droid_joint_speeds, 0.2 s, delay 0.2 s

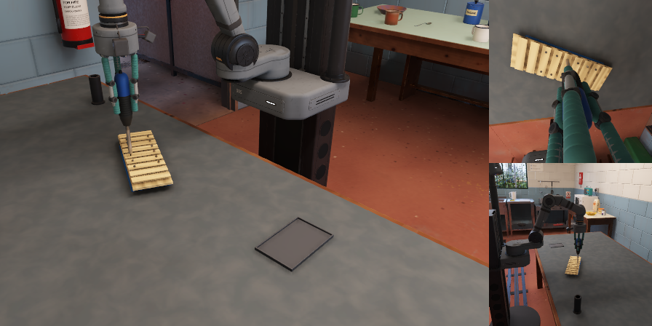R joints -6 17 14 101 -21 77 -71, 538 -49 176, 0 0 -100, 62 -79 0, 34. Torso joints 651. Base. Camera 1081 915 612, -62 -61 -49, -71 71 1

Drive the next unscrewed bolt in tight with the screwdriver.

[0.00, 0.00, 0.01, 0.00, 0.01, -0.01, 0.00, 0.84, 0.000, 0.000, 0.000, 0.00]
